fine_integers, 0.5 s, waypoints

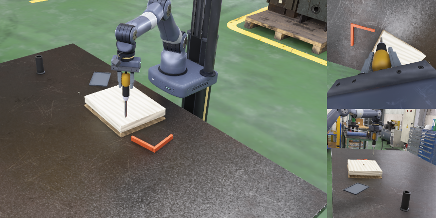R 603 262 255, 0 0 -100, 66 -75 0, 36. Base. Camera 1511 1389 1062, -60 -60 -54, -73 68 5
60342,26160,25451,-29391,-11082,-47,3625,0,0,0

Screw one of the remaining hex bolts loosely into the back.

60305,26215,23748,-29385,-11142,-32,0,3,2,1
